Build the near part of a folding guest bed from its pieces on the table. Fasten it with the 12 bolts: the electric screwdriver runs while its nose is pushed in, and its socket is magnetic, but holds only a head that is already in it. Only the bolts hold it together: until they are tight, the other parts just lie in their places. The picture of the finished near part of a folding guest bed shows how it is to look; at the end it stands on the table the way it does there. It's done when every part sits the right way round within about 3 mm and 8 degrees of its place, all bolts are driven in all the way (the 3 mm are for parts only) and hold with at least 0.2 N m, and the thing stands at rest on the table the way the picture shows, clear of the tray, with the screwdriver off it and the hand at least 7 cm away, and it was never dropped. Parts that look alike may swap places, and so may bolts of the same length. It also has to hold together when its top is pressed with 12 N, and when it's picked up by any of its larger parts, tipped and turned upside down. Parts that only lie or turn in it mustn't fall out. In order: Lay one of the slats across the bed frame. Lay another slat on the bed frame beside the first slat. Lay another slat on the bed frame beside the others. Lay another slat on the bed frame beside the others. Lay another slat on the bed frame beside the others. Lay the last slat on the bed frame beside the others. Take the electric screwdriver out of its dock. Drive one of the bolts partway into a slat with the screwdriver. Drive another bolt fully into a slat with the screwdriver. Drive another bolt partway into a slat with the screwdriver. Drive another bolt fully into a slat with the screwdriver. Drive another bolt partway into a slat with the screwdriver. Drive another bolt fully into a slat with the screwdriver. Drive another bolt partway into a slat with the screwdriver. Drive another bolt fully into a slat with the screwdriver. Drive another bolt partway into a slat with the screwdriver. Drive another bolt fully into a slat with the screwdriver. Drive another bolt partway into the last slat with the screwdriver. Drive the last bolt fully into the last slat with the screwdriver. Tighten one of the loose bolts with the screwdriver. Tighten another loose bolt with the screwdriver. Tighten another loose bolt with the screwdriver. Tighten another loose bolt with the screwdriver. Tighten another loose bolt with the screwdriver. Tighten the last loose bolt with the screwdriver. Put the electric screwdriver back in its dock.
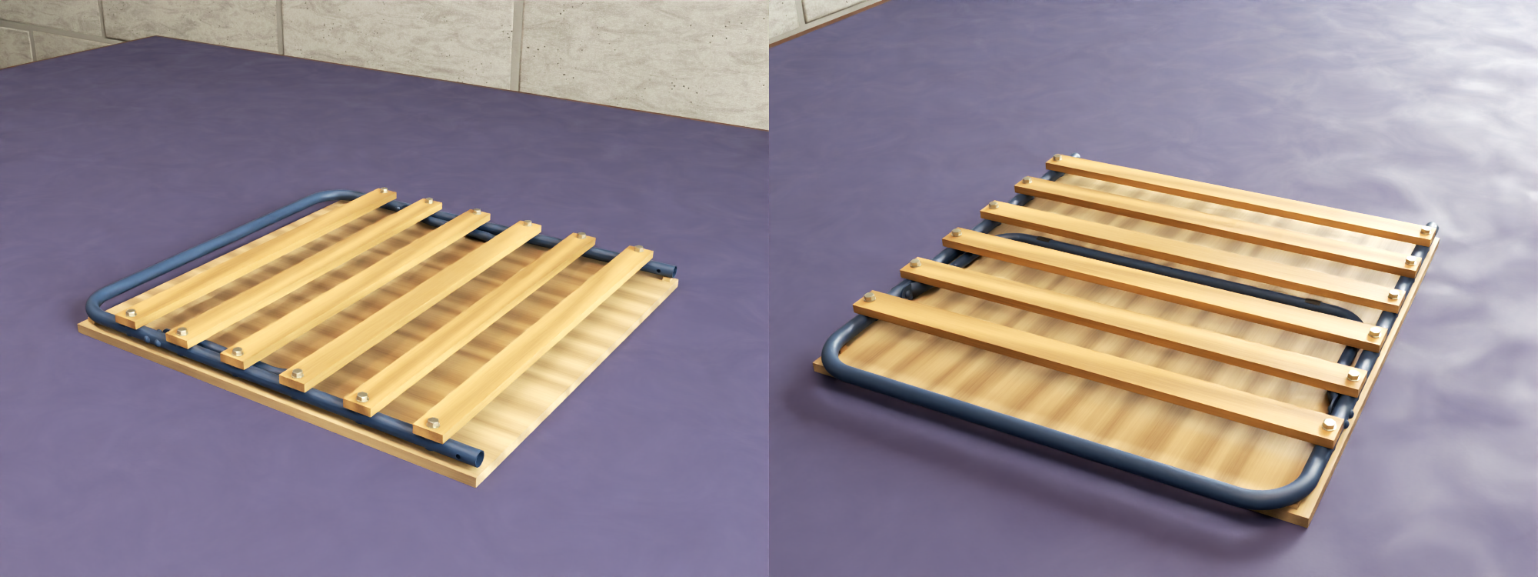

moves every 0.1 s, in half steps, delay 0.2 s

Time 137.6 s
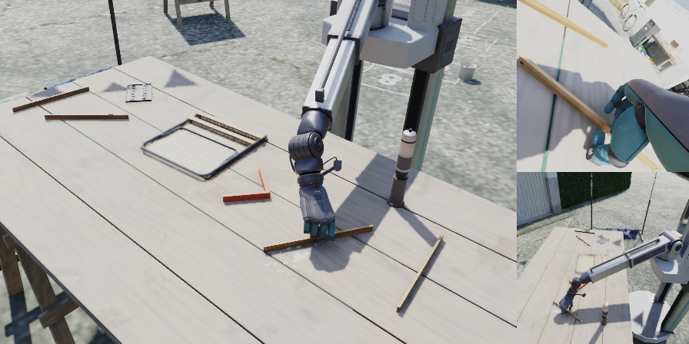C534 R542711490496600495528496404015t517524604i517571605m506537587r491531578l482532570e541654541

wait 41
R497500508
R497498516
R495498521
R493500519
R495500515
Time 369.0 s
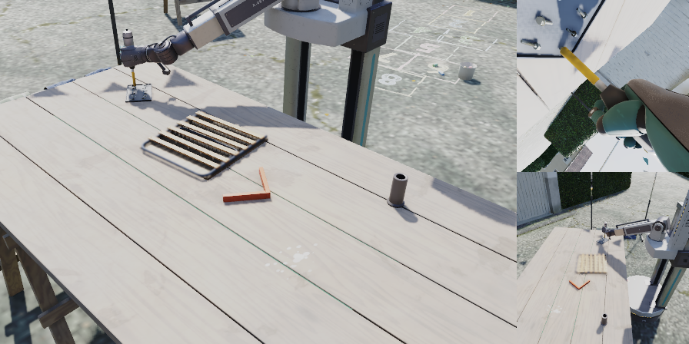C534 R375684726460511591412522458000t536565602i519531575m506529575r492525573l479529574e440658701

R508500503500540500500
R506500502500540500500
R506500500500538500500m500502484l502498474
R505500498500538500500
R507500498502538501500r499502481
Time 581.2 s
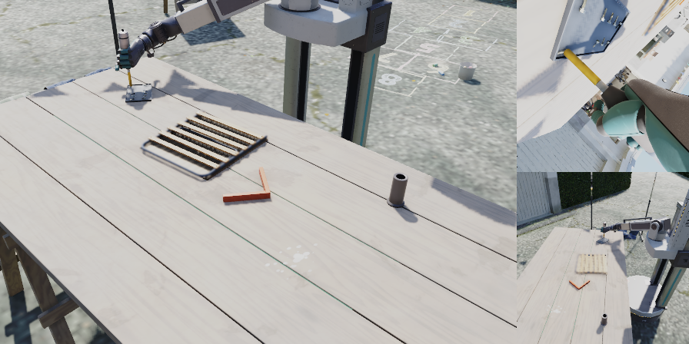C534 R363685708404513475527526407000t537565602i519531573m505529574r492526569l479527570e427658743

R501502490500480500500l503500480
R503500491500474500500
R503500491500474500500
R501500492500478500500
R501500492500478500500t497504498m500499499
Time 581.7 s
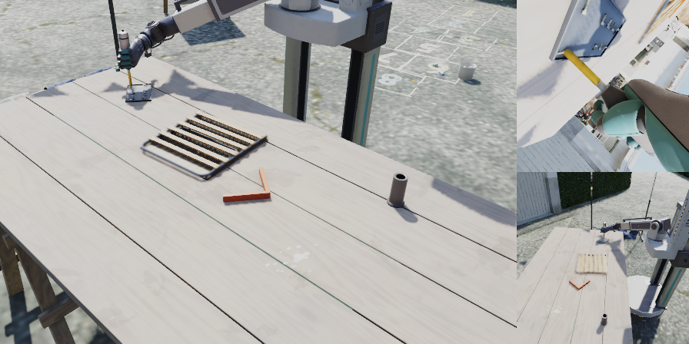C534 R364685706407513465538527411000t537565602i519531573m505529574r492526569l479527570e423658746

R503500491500474500500r501503483
R505500487500470500500
R504500489500470500500
R503500491501474498500l504500480
R504500495501482498500
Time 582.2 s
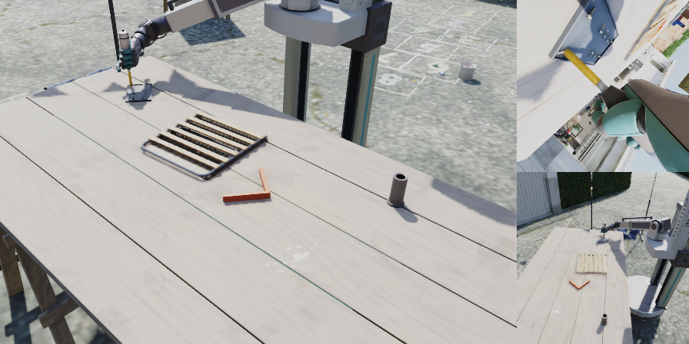C534 R366685703417513445556527422000t536565602i519531573m505528574r492526569l479527570e415658749

R502500501
R500500500m500500499r500503483
R496500494
R494500492
R499500497
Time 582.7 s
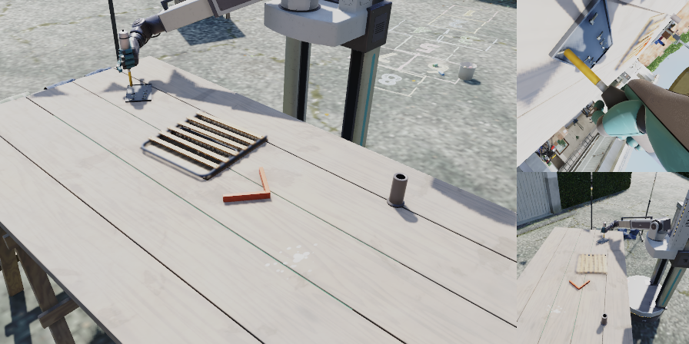C534 R367685702425513435566526430000t536565602i519531573m505528574r492526569l479527570e409658751

Rt498504497
Rm501501499r499503483
hold
hold
Rm500500499
hold
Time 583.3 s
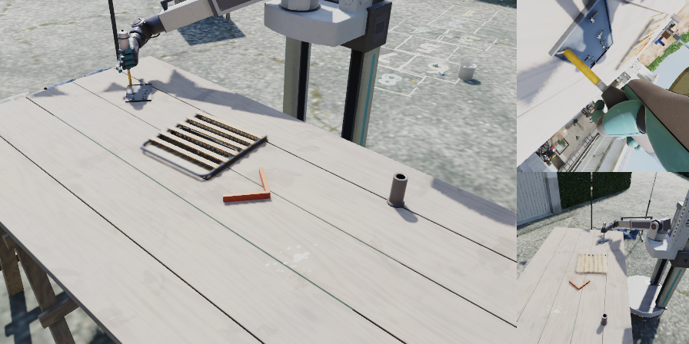C534 R367685702425513435566526430000t536566601i519531573m506529574r491526569l479527570e409658751

hold
Rt498503499
Rm499500499r500503483
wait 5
R501496498502498501500
R503486497503496503500
R508478490509494505500i501500490m501499500
R514480484516488510500
R520486477523484514500r501503483
R523490476526480515500m500500499
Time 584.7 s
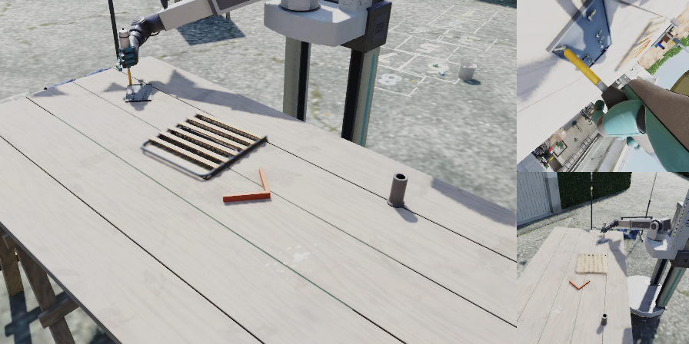C534 R367683701427513433567530432000t536565602i519531573m505529574r492526569l479527570e409656750

R526494475529480514500
R527498478529480514500
R529502478528480516500
R528508480528480516500r500503483
R526512481529480514500
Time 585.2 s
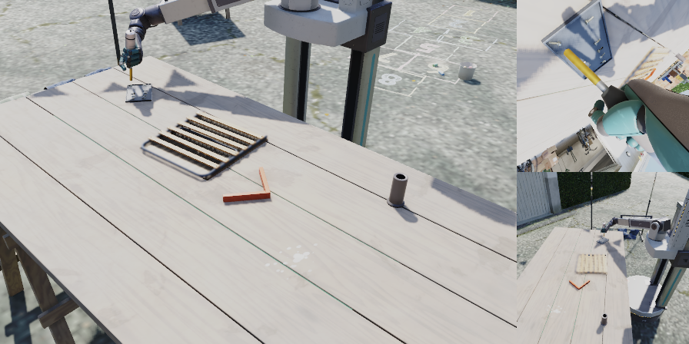C534 R374681695436519425571553453000t536565602i519531573m506528574r492526569l479527570e411647743

R527514482529480514500
R526518486529482514500t498503498
R527522488529482514500m500501499
R529526489529480514500r499503483
R528530493528480516500
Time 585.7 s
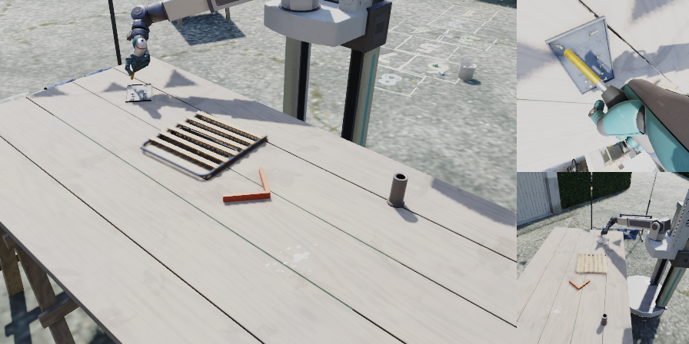C534 R382686691446529421567572481000t536565602i519531573m506528574r492526569l479527570e416642734

R527534495528480516500
R527538496529480514500
R522536497527482514500
R519532500524486510500
R515524499518490508500t498502499
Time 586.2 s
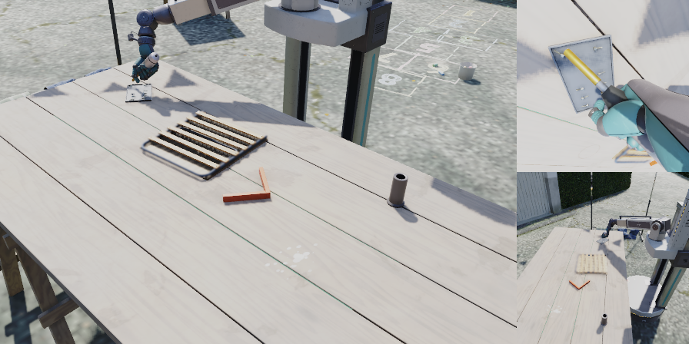C534 R389695689455541420555583511000t536565601i519531573m506529574r491526569l479527570e423643726

R511516499513492505500m499500499
R507510498509496503500
R504508499506498500500m500499499r500503483
R503504499504498499500
Rt498503499
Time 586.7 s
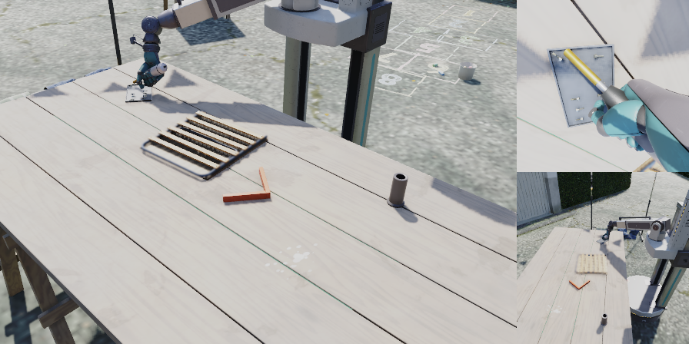C534 R393701689459548423546584528000t536565601i519531573m505529574r491526569l479527570e427645721

Rl503500480
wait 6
Rt498504498m500500498
Rr501503483
hold
Rl504500479
Rl504500480
Rr500503483
Rm500501499
hold
hold
hold
hold
hold
Rm501500499r499503483
hold
Rm500499499
Ri501500491
hold
hold
Rl502501478
Rr500503483
hold
hold
hold
Rm500500499l503502478
hold
hold
Rt499504497
R501498498
R500500494503496497500
R500500487506490494500
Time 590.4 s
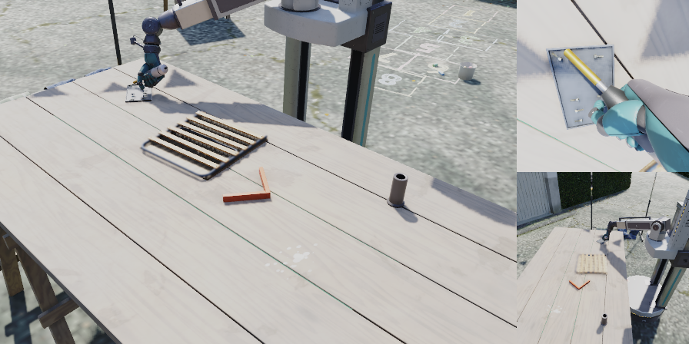C534 R393702689459549423546584529000t536565602i519531574m506529574r492526569l479527570e428645721

R501502485508490494500
R500502487508490494500l503502477
R499502491t498504499
R497504497
R497504501r501503483
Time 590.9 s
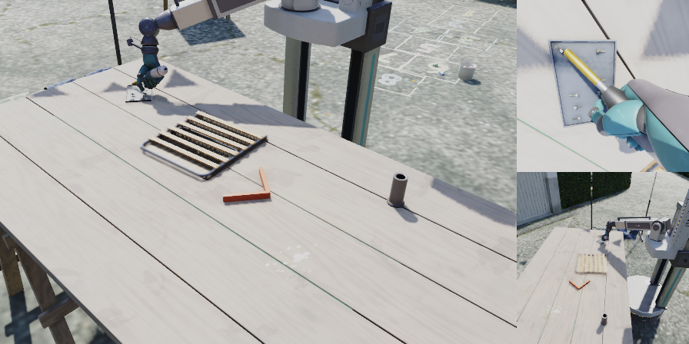C534 R394703687466554423546581536000t537566601i519531574m506529574r492526569l479527570e425645717

R495504502m500501499
hold
R497502501
R500502500m500500499r500503483
R500502500
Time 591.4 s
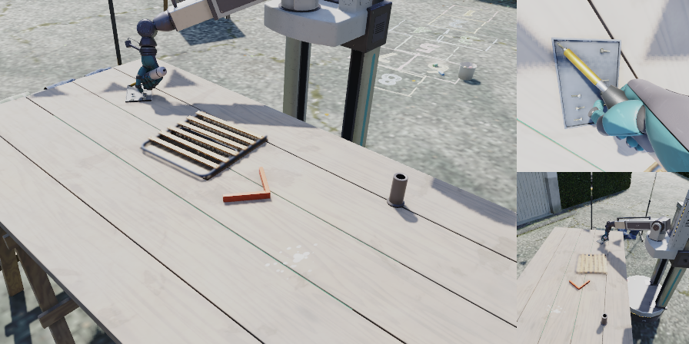C534 R393704687467554423546581537000t537565602i519531574m506529574r492526569l479527570e423646717

R498502499
Rt497504497
R497500501
R497500503
R495500502r499503483
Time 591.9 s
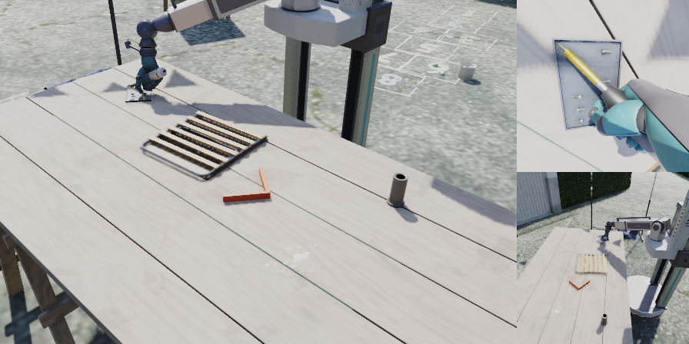C534 R393705687467554423546581537000t537565602i519531574m506529574r492526569l479527570e423647717

R495498502m500499499
R497498501
Rt498503499
hold
hold
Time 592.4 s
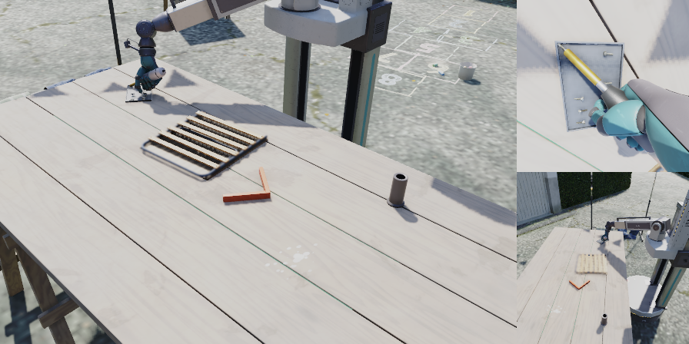C534 R392705687467554423546581537000t536566601i519531574m506529574r491526569l479527570e422647718

hold
Rr500503483
hold
Rm500500499
R498498499498502499500
R496496501490506505500
R494492500484510509500
R493492502481514512500
R493492502481514512500
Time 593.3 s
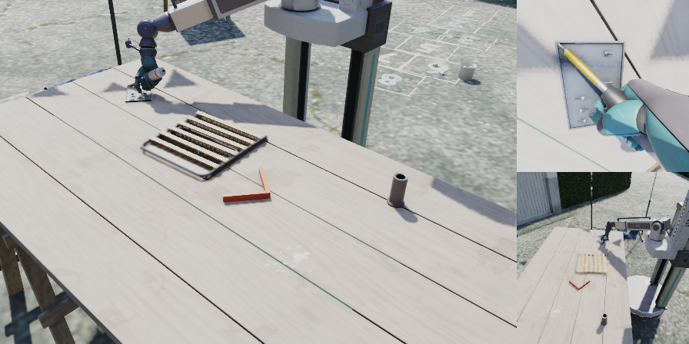C534 R391704687463550421544584532000t536565602i519531574m506529574r492526569l479527570e423647719

R493492502481514512500
R493492502481514512500
R493492502481514512500
R493492502481514512500r501503483
R493492502481514512500
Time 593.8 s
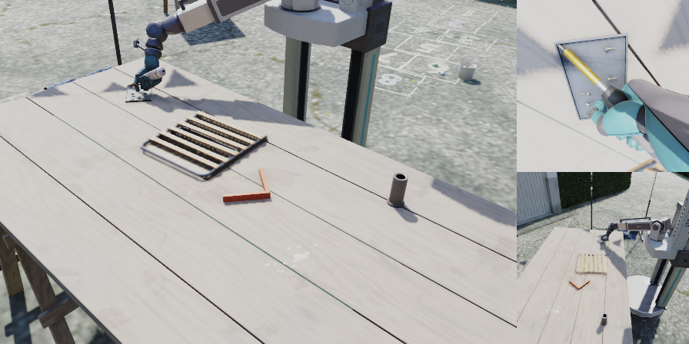C534 R389702687448531420536592512000t536565602i519531574m506529574r492526569l479527570e430650724

R495492502482512511500m500501499l503501477
R494492504482512511500
R494490504481514512500
R494492504481514512500r500503483
R494492504481512512500
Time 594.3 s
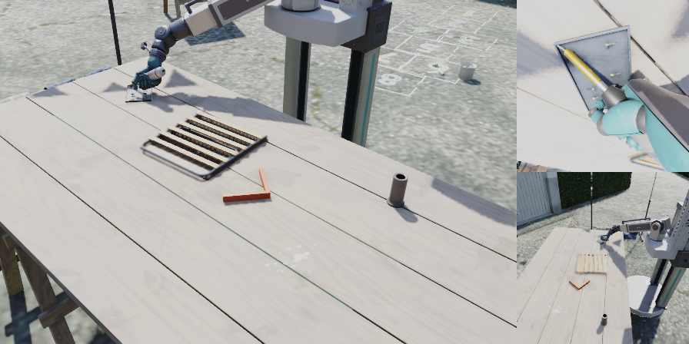C534 R387699687436511424526596492000t536565602i519531574m505529574r492526569l479527570e437655727

R496492505481514512500m500500499
R496492505481514512500
R496492505481512512500
R496492505481512512500m500499499
R496492505481512512500
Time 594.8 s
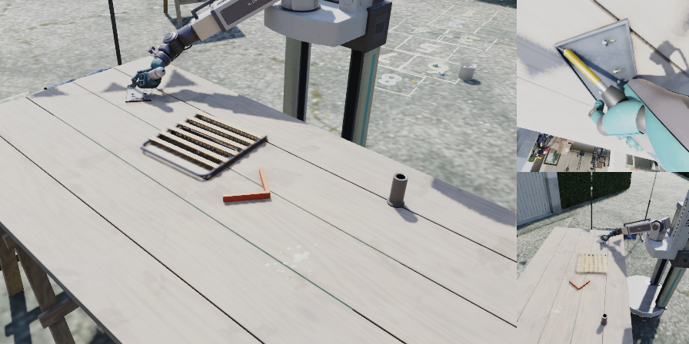C534 R386696689427490432512595473000t536565602i519531574m505529574r492526569l479527570e443661729

R497492503481512512500i500500490
R497492503481514512500
R499494504481514512500r499503483
R498494506481512512500
R498494506482512511500
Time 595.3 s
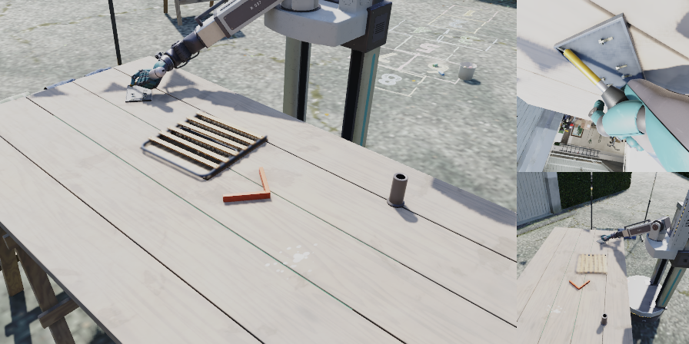C534 R385692691422469446496590456000t536565602i519531573m505529574r492526569l479527570e448667729

R498492506482512511500
R500494506481512512500
R500494506481514512500r500503483
R500494506482514511500i501500491m500500499
R501494504482514511500l504502477
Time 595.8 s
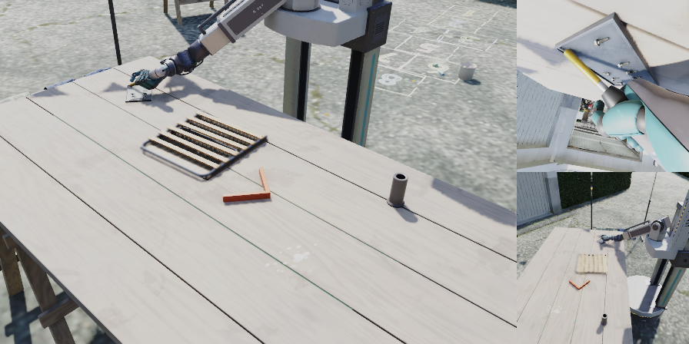C534 R385690693421452461479579443000t536565602i519531573m505529574r491526569l479527570e452675728

R501494504484512509500
R499496504
R496496501
R494498498504496495500
R495500496509494493500
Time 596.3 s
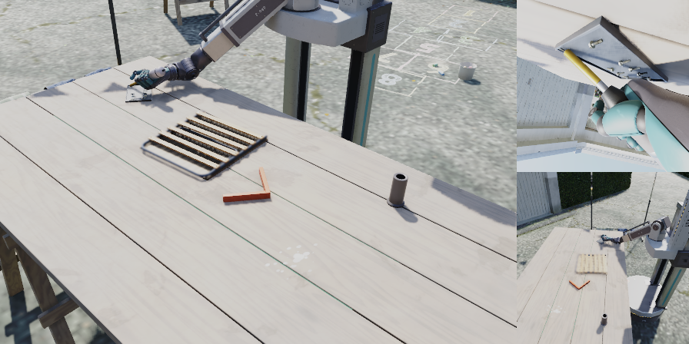C534 R385688695423441475468570436000t536565602i519531573m505529574r491526569l479527570e454681725

R495500496512492489500r501503483
R497500497512490489500l503501477
R499500497509492493500m500501499
R499500497506496496500t497503498
hold
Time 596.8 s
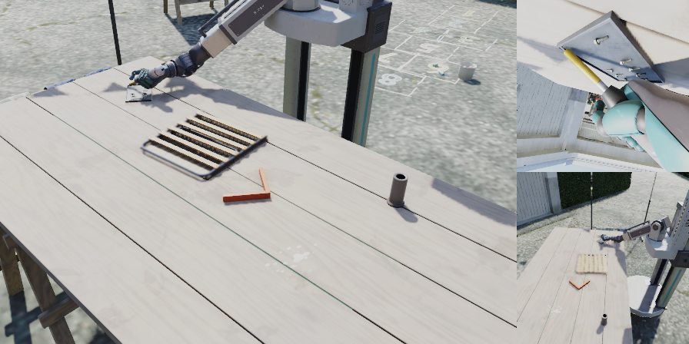C534 R384689694422448466476576440000t536565602i519531573m505529574r492526569l479527570e452677727

R499496497i502500491r500503483
R501494496
R504490495m500500499
R505486493
R504484495
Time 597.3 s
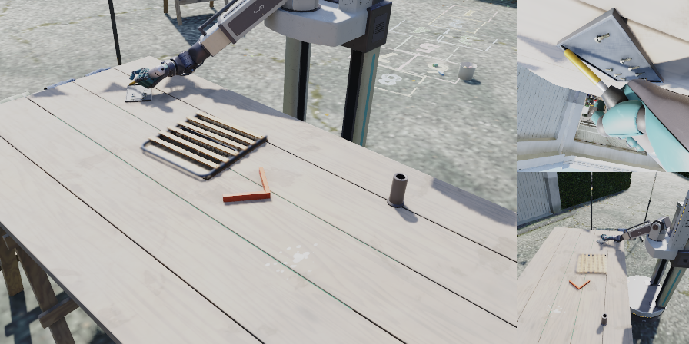C534 R385688694421449465477577441000t536565601i519531574m505529574r492526569l479527570e452676727

Rt498503498m500499499
hold
Ri501500491
Rr499503483
hold
R499498497
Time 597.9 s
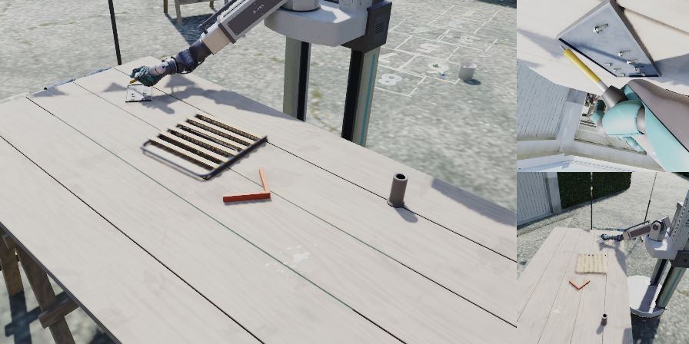C534 R385686693422449465477577441000t536566601i519531574m505529574r492526569l479527570e453674727

Rt499502499l503501477
hold
hold
Rr500503483
hold
Rm501500499
hold
hold
Rt498502500i500500491
hold
Rm499501499
hold
hold
Rm500500499
Rt498503498i501500491
Rr501503483
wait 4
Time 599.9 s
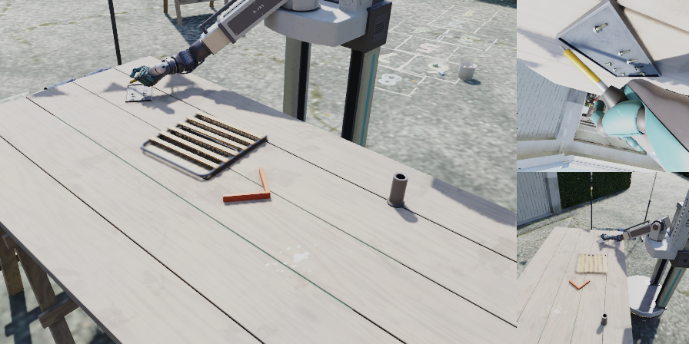C534 R385686693422449464477577441000t536565602i519531573m505529574r492526569l479527570e453673727

Rt498503499m500499499r500503483
hold
hold
hold
Rt498504498
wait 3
Rr499503483
Rm501500499
hold
R507492492502498494500
R514482484503494491500
R527470471505486485500
R535462459509480480500r500503483
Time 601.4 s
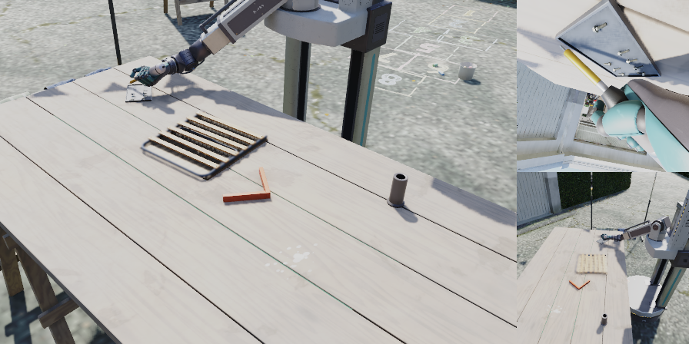C534 R386686693421450464478578441000t536565602i519531573m506529574r491526569l479527570e454673727

R534460450510476476500m499501499l504502477
R523462445511474474500
R514466441511474474500
R513470439511474474500m500500499
R517472438512474472500i502500491
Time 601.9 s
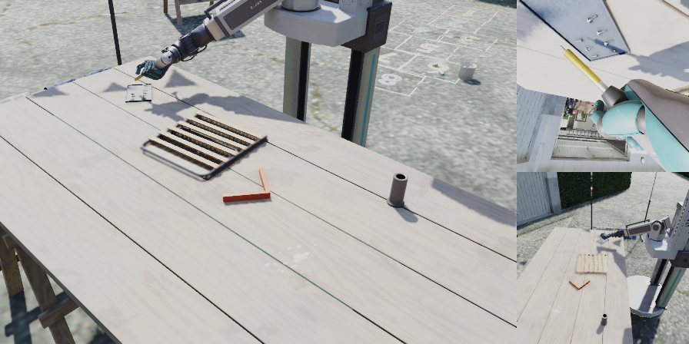C534 R394678681422466447501583445000t536565602i519531573m505529574r492526569l479527570e456657724

R523474438512474472500l503501477
R534478440512472472500
R542482438511472474500i501500491
R548484440511472474500
R554486442512472472500m500499499
